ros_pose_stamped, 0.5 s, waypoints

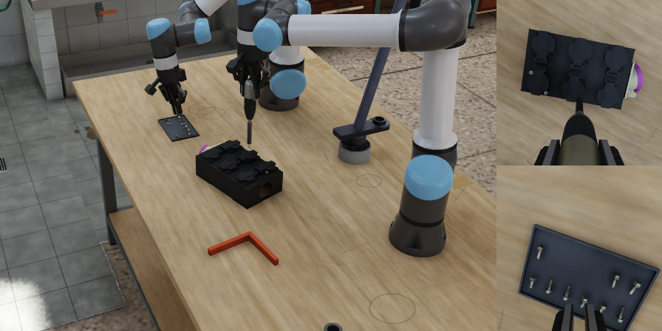R 456 -387 836, -13 13 -98, 32 -93 -16, 10. L 348 -45 1044, 0 2 -100, 48 -88 -1, 34. Camera 1084 1538 1946, -35 -76 -55, -91 41 2
right_pose: {position: {x: 0.4560, y: -0.3870, z: 0.8359}, orientation: {x: -0.982, y: -0.166, z: 0.056, w: 0.074}}
right_gripper: {position: 0.0100}
left_pose: {position: {x: 0.3480, y: -0.0445, z: 1.0437}, orientation: {x: -0.968, y: -0.250, z: -0.004, w: 0.007}}
left_gripper: {position: 0.0336}

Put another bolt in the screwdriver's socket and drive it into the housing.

right_pose: {position: {x: 0.4659, y: -0.4090, z: 0.8179}, orientation: {x: -1.000, y: -0.018, z: 0.007, w: 0.007}}
left_pose: {position: {x: 0.3483, y: -0.0446, z: 1.0455}, orientation: {x: -0.968, y: -0.250, z: -0.004, w: 0.007}}
left_gripper: {position: 0.0241}
